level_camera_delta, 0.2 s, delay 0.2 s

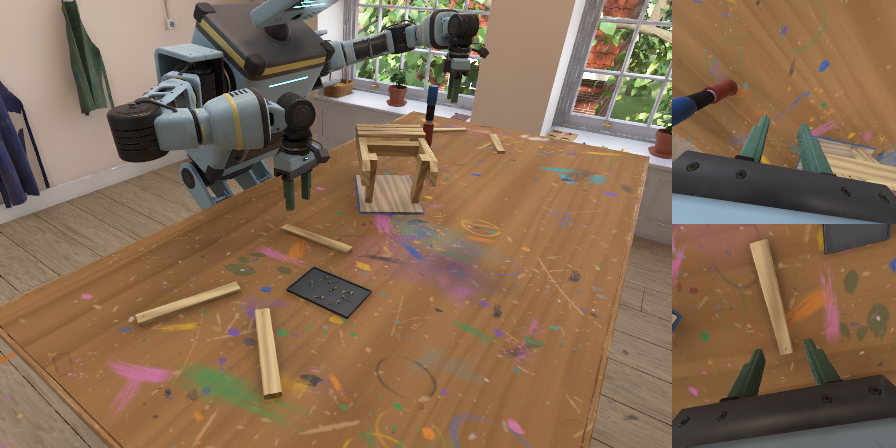R -81 459 905, 0 100 0, -53 0 -85, 52. L 382 332 1400, 0 100 0, 1 0 -100, 38. Base. Camera 563, 1 50 86, 100 -2 0

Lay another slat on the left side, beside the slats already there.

R507520500
